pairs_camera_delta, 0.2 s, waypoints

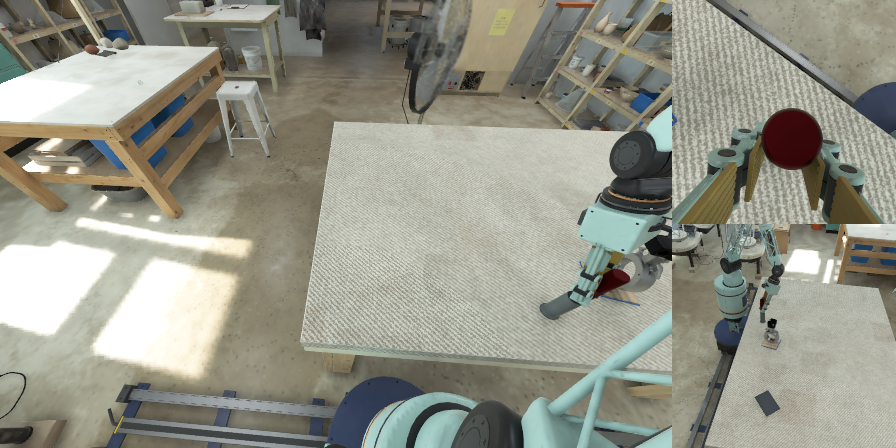R 617 164 576, 17 85 50, -90 34 -28, 34. Base. Head 12 50. Camera 686, 0 -64 -77

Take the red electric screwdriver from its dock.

position x=-1 y=-2 z=-3 rotation rx=+0.0 ry=+0.0 rz=+0.0 grip=-14
